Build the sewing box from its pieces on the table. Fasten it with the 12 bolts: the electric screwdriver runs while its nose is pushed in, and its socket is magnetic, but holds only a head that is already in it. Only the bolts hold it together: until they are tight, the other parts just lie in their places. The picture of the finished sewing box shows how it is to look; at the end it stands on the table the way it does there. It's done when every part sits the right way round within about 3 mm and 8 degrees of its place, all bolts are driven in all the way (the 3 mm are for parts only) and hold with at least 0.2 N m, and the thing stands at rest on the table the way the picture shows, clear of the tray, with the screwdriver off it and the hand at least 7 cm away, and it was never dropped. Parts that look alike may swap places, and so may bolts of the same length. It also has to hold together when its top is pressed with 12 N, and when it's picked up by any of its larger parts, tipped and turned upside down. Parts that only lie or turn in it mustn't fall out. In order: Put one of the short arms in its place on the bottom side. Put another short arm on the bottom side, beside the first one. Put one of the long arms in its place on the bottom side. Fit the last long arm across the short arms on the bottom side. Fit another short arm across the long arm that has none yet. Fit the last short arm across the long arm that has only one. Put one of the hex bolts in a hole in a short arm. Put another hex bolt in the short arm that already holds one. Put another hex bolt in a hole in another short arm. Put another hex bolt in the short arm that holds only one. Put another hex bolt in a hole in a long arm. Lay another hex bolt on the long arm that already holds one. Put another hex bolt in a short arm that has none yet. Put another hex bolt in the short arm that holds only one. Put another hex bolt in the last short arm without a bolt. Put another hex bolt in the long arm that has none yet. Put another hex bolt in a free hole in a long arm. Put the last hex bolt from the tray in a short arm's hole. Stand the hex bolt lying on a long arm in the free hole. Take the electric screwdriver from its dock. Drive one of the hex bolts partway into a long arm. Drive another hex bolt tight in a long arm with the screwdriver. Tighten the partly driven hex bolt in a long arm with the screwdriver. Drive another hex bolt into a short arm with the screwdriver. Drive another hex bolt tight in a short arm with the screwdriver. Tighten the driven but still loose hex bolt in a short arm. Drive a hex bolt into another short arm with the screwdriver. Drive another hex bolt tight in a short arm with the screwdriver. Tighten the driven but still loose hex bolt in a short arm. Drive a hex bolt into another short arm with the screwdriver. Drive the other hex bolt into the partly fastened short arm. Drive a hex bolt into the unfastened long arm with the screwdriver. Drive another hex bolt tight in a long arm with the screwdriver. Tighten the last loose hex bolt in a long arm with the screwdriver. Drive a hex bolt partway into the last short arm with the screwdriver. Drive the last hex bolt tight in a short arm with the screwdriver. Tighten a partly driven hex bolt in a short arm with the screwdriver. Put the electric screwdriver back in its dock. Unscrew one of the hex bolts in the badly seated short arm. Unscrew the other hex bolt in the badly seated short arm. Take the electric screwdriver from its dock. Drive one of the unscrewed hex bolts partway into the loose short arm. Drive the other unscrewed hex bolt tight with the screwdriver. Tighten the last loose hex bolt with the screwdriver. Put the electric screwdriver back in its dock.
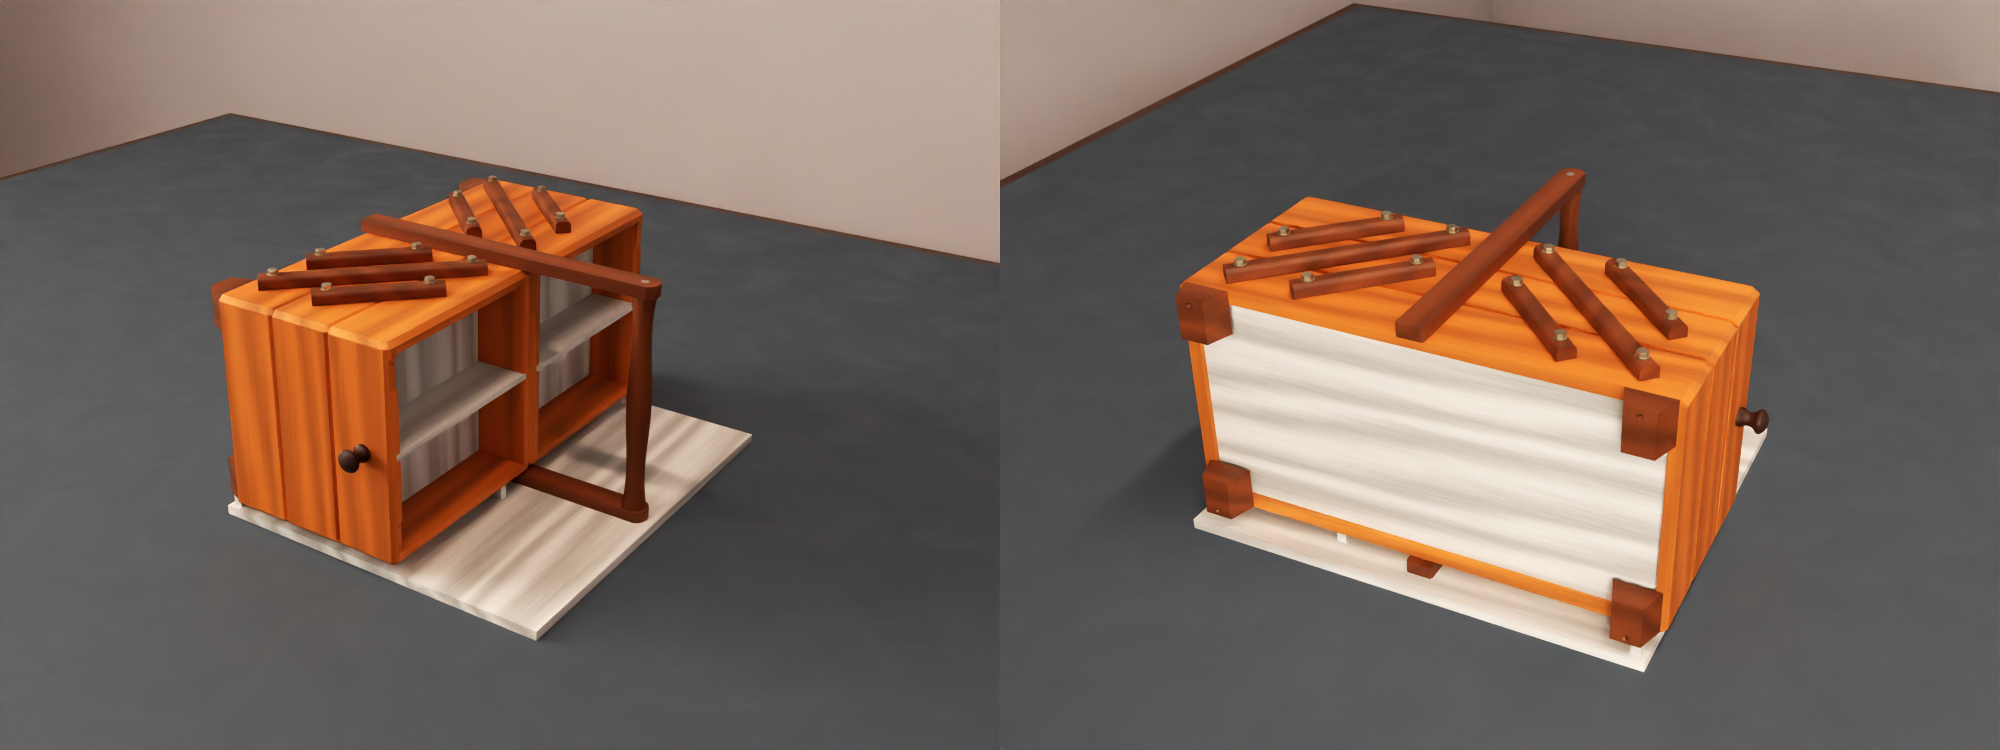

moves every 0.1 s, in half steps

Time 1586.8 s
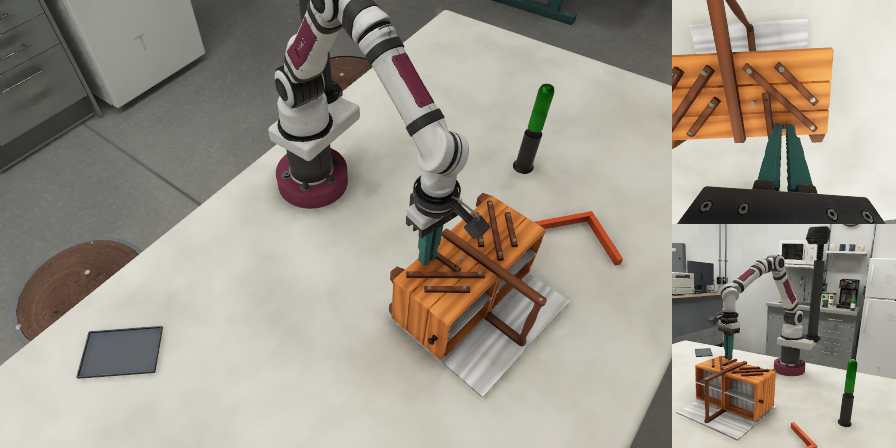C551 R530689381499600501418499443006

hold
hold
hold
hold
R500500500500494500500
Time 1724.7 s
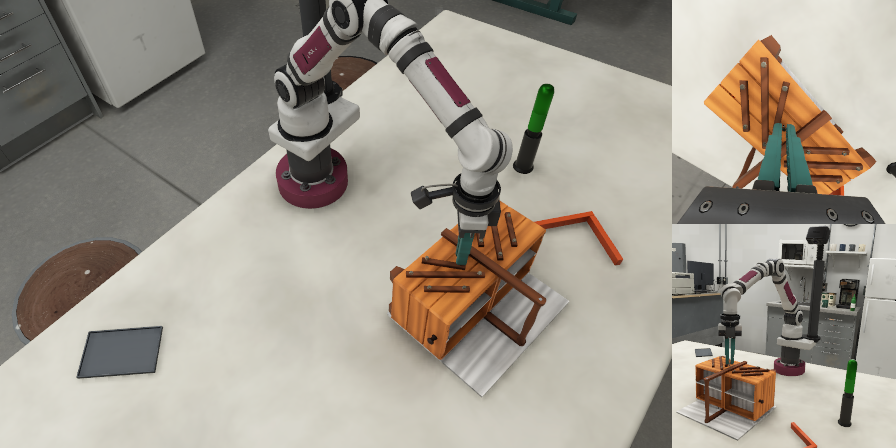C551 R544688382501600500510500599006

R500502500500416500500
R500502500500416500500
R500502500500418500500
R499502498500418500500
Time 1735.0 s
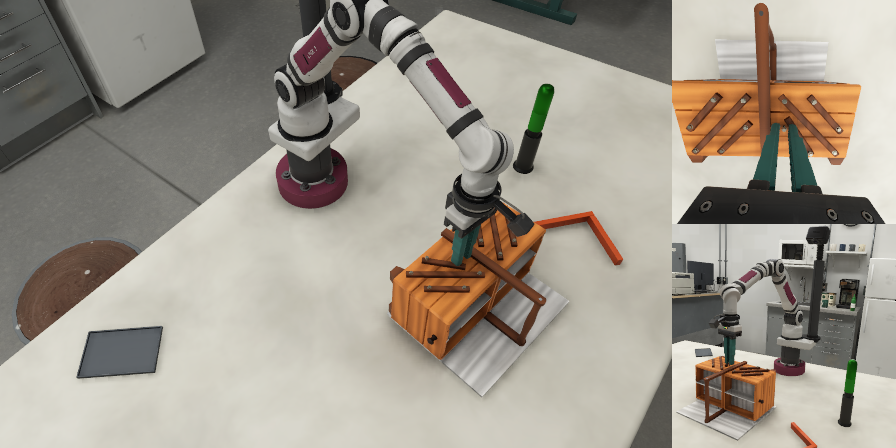C551 R545688381499600501422500438012

hold
hold
R500500500500500500497
hold
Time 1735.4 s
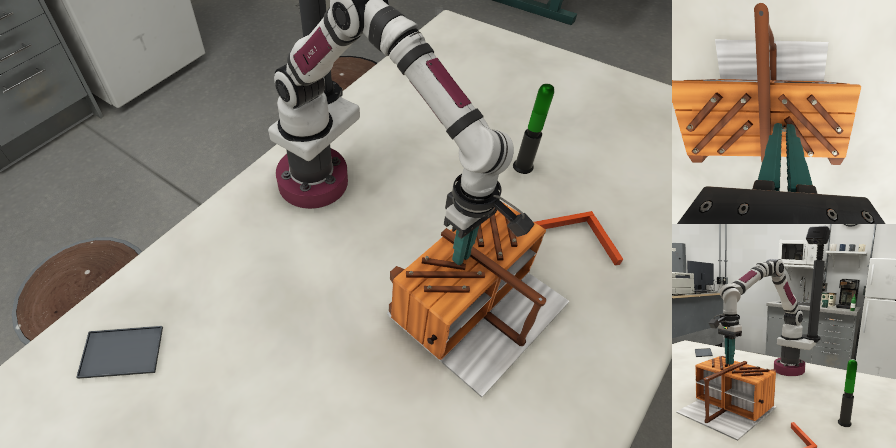C551 R545688381499600501422500438006

hold
R500500500500500500504
hold
hold
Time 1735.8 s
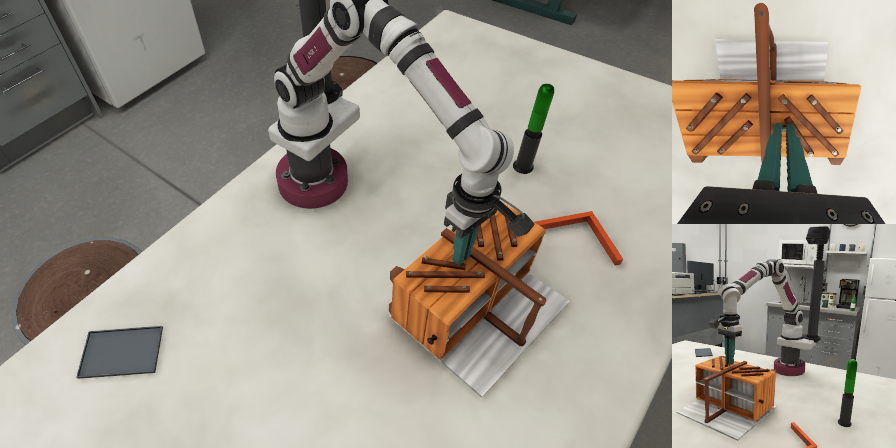C551 R545688381499600501422500438006

hold
hold
hold
hold
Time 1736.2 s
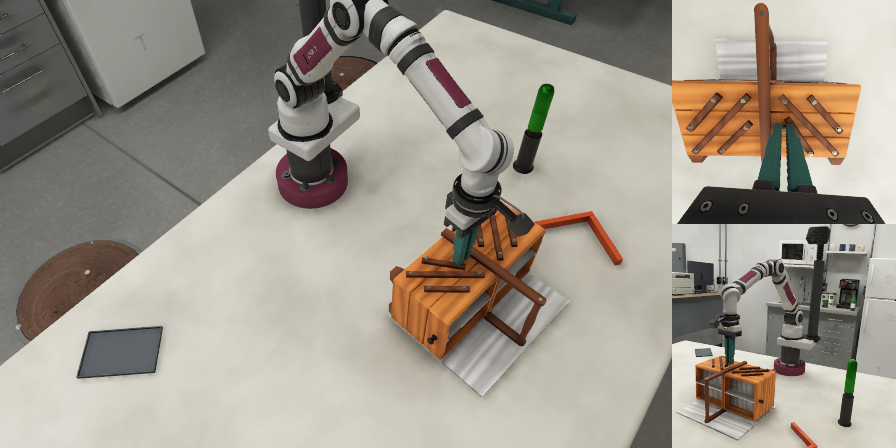C551 R545688381499600501422500438006

hold
hold
hold
hold
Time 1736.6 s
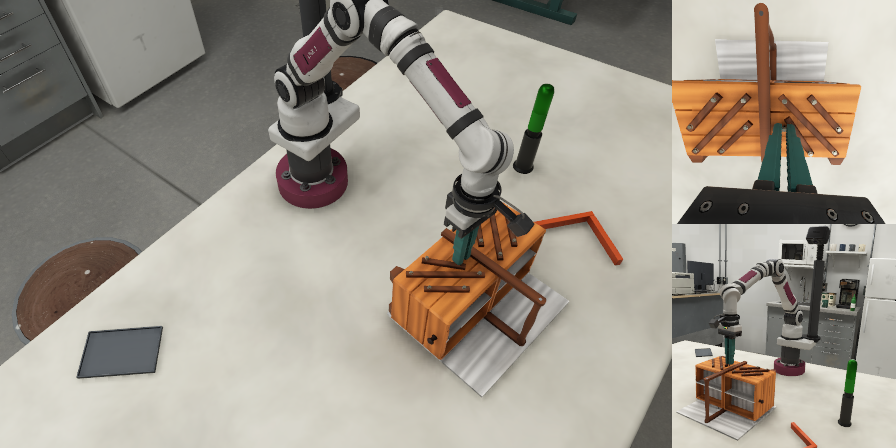C551 R545688381499600501422500438006

R500500500500486500500
R500500500500456500500
R500500500499428498500
R500500500499418498500
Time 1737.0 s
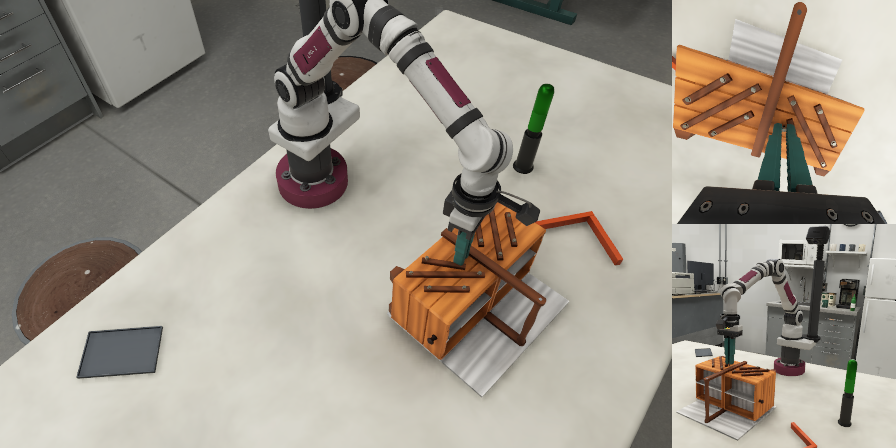C551 R545688381499600500450499414006

R500502500500418500500
R500502500500416500500
R500500500500418500500
R500500500500418500500
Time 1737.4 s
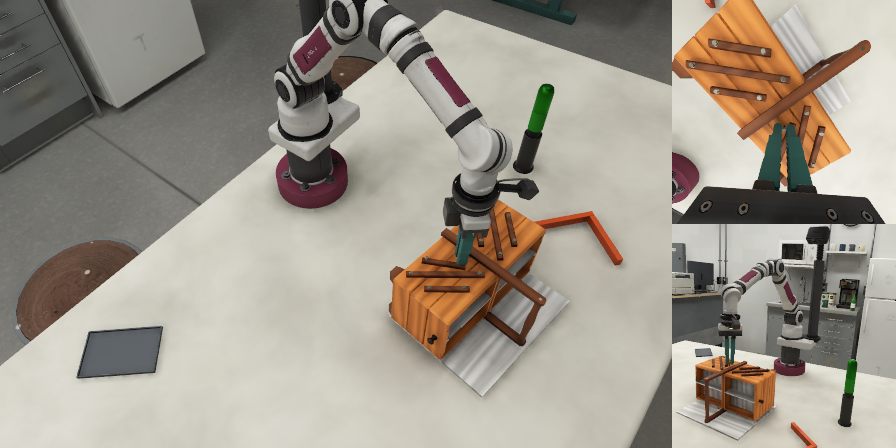C551 R545688381499600499509499400006

R500500500500416500500
R500500500500416500500
R500500500500416500500
R499498498500418500500
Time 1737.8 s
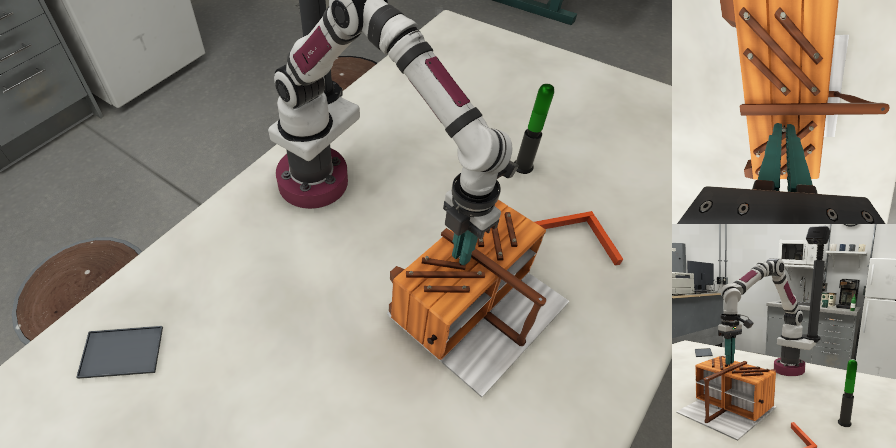C551 R545688381499600499566499425006

R499498498500418500500
R499498498500418500500
R500498500500418500500
R500498500498416501500
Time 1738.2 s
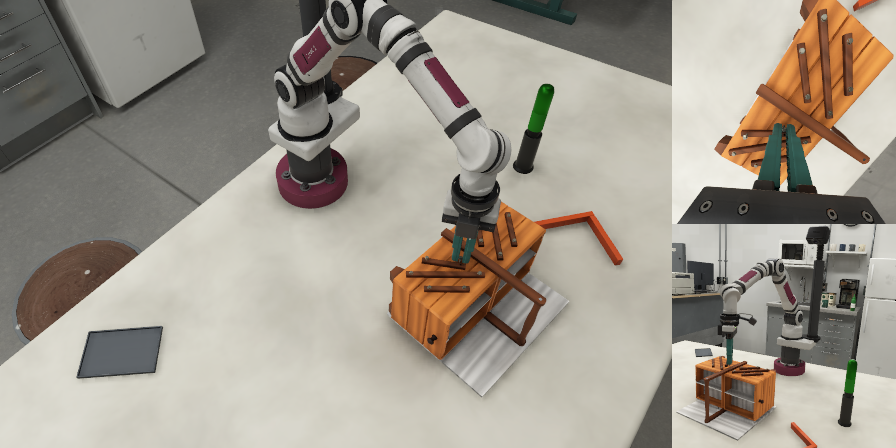C551 R545688382500600499597499476006

R500498500498416501500
R500498500500418500500
R500498500500418500500
R500498500500416500500
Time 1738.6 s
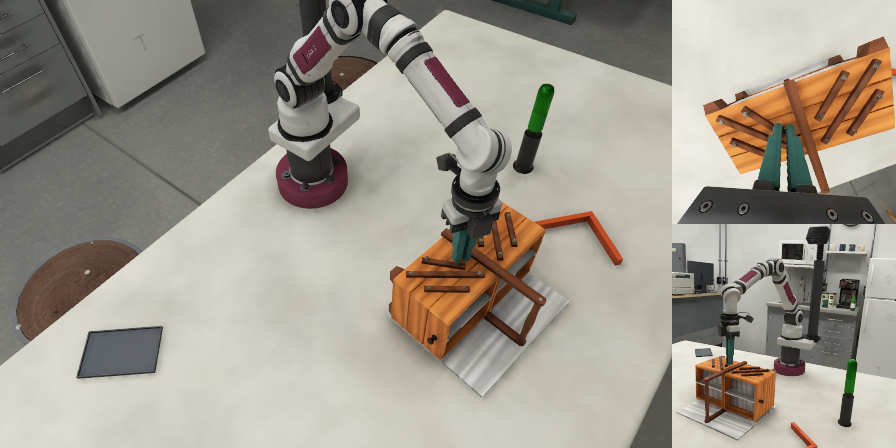C551 R545688382501600499596500530006

R500498500500416500500
R500500500500418500500
R500500500500416500500
R500500500500416500500
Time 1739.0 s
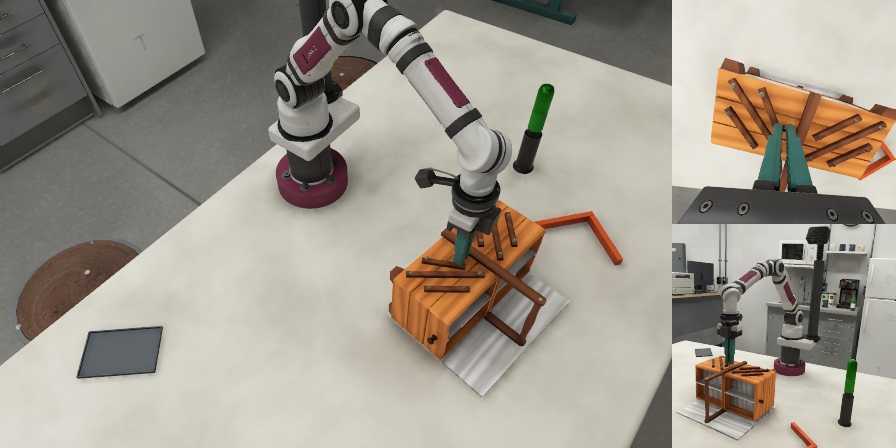C551 R544688382501600500553500585006

R500500500500418500500
R500500500500418500500
R500500500500416500500
R502500499500416500500
